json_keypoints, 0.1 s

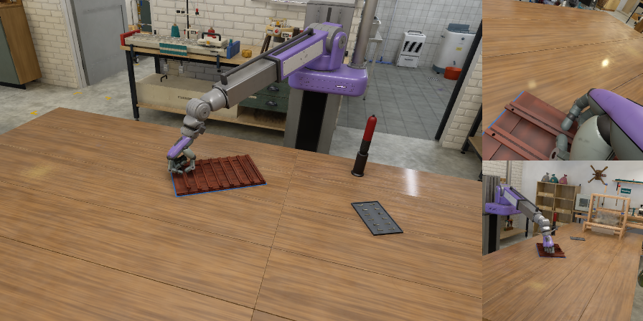R 745 -375 19, 12 34 -93, 55 -81 -22, 0, tips 18 37 104, 19 58 104, 7 33 76, -8 29 69, -17 31 61. Base. Camera 1623 38 663, -83 -20 -52, -27 96 5
{"arm": {"points": [730.7, -415.8, 130.7, 739.4, -367.3, 20.9, 750.4, -383.4, 16.4], "thumb": [17.7, 36.5, 104.1], "index": [19.5, 58.1, 104.2], "middle": [6.7, 33.3, 75.8], "ring": [-8.0, 29.3, 68.8], "little": [-17.0, 31.0, 61.2]}, "base": [0.0, 0.0, 0.000]}

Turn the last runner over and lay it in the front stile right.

{"arm": {"points": [730.5, -415.2, 123.9, 739.3, -366.7, 14.0, 750.4, -383.2, 9.5], "thumb": [17.4, 39.5, 102.2], "index": [18.9, 56.3, 103.3], "middle": [6.6, 33.4, 75.8], "ring": [-8.2, 29.2, 67.0], "little": [-16.4, 31.2, 62.1]}, "base": [-0.1, 0.2, 0.000]}
